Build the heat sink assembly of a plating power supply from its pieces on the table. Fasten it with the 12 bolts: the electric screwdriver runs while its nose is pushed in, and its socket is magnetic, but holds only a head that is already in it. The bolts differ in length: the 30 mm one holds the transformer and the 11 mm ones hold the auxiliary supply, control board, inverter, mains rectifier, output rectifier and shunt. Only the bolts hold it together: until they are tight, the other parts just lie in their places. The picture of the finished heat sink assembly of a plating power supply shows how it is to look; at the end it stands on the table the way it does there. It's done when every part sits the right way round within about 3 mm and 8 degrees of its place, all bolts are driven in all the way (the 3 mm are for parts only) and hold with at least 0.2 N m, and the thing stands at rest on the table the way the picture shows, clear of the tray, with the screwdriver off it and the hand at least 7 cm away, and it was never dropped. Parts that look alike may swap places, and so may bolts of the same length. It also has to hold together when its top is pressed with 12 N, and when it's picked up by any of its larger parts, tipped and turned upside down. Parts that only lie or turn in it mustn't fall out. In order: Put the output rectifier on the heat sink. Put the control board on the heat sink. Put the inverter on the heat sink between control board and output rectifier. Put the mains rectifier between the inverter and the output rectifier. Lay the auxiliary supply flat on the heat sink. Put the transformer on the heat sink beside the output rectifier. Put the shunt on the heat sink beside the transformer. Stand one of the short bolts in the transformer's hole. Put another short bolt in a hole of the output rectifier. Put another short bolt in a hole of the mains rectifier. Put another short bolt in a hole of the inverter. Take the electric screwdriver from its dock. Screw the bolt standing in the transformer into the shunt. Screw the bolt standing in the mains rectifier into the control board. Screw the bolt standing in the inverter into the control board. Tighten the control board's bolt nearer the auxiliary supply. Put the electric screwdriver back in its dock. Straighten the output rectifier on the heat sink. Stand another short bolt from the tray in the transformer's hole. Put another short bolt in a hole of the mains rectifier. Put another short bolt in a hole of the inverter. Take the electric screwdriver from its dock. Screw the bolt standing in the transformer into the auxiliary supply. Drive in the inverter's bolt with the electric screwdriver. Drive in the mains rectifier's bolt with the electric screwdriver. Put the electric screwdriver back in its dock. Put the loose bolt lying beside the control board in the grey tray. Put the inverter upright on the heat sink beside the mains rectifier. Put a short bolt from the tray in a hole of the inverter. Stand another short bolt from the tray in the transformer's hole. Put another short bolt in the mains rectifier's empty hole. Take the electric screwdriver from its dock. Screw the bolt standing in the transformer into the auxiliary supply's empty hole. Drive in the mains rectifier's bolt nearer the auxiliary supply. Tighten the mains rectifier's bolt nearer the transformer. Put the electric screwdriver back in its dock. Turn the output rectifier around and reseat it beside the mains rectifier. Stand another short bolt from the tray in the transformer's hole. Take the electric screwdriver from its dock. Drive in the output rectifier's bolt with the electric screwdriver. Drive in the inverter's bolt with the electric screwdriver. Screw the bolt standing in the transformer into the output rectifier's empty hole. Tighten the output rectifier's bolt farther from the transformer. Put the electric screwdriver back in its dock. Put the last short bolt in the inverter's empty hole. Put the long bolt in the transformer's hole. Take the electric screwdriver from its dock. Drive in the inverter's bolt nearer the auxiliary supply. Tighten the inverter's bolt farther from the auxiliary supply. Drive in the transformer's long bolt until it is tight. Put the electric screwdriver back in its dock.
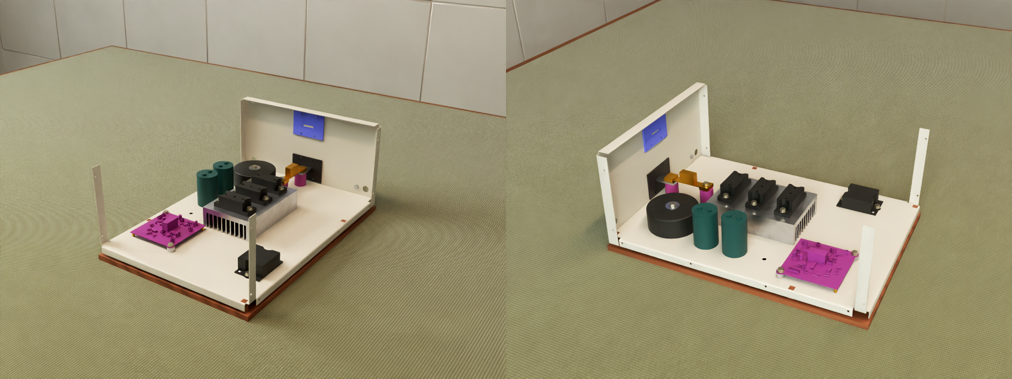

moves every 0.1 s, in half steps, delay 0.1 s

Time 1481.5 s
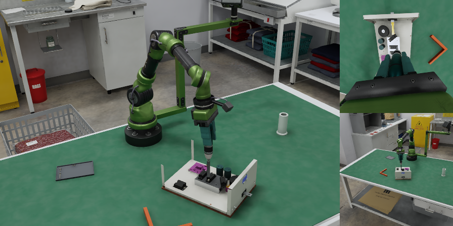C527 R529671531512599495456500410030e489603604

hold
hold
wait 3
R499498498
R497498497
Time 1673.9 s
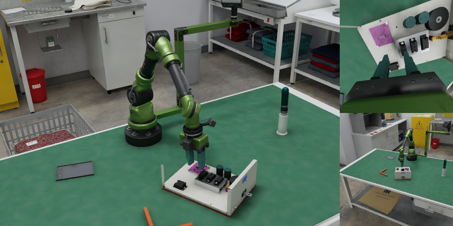C527 R516703545508600498573493432040e484601604

R431484536496530480500
R430484531498530480495
R428484531498532479500
R423486527498530479500
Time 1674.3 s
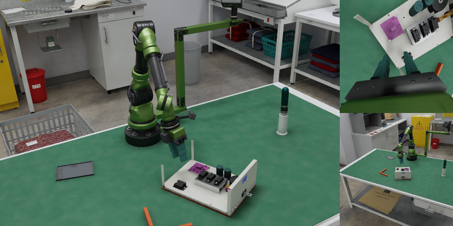C527 R501700553522597491554480418040e471595615

R416488516496530480500
R413488505496530480495
R406490499498530480500
R403494496498528480495
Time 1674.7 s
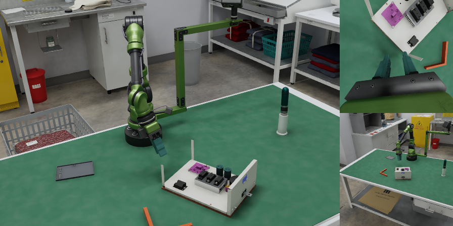C527 R483697556535592482530471409035e462593625

R409494498498528480500
R416494500498530480500
R424496504496530480500
R427498505496530480494
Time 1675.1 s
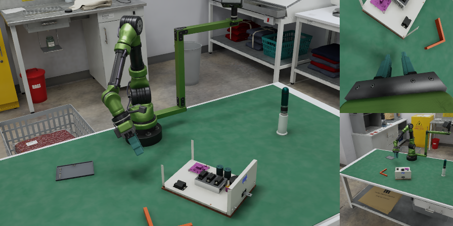C527 R464695556543586471505466406030e459593625

R429498506498530480500
R431496508498530480500
R431496513496530480504
R431496513496532480500
